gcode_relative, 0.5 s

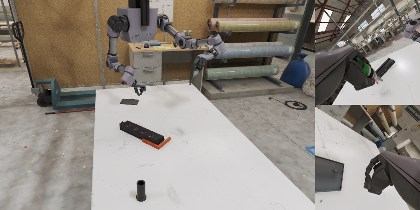R 238 -132 88, 17 21 -96, -30 94 15, 0, tips 15 40 108, 21 51 110, 5 44 67, -12 41 59, -27 39 54. L 650 49 382, -5 -43 -90, 7 90 -44, 29, tips 15 -20 124, 22 -64 125, 5 -64 124, -12 -43 56, -28 -40 51. Base. Camera 1629 -1036 831, -71 55 -45, 60 80 2

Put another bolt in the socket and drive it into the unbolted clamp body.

T1 G91 G1 X94.9 Y27.0 Z32.2 A6.1 B-8.7 C3.0 S0.3
T2 G91 G1 X0.0 Y0.0 Z0.0 A0.0 B0.0 C0.0 S13.7
